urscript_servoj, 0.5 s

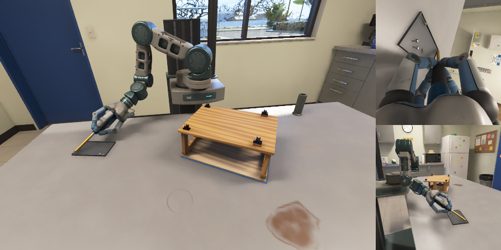R joints -11 120 58 119 -60 -27 -28, 336 -447 66, 57 -70 -43, -35 -68 64, 17, tips 0 -18 155, 19 0 155, 0 18 155, -19 0 155. Torso joints 567. Base. Camera 1024 -125 448, -86 10 -51, 14 99 -4
servoj([-0.1881, 2.0954, 1.0177, 2.0690, -1.0420, -0.4629, -0.4803])
rq_move(227)
set_thumb([0.000, -0.018, 0.155])
set_index([0.019, 0.000, 0.155])
set_middle([0.000, 0.018, 0.155])
set_ring([-0.019, 0.000, 0.155])
set_torso([0.567])
set_base([0.000, 0.000, 0.0000])

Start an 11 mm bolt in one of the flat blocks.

servoj([-0.0970, 1.9257, 0.7004, 2.1903, -0.7839, -0.3257, -0.2051])
rq_move(251)
set_thumb([0.000, 0.001, 0.144])
set_index([-0.014, 0.000, 0.133])
set_middle([0.000, -0.014, 0.133])
set_ring([0.016, 0.000, 0.129])
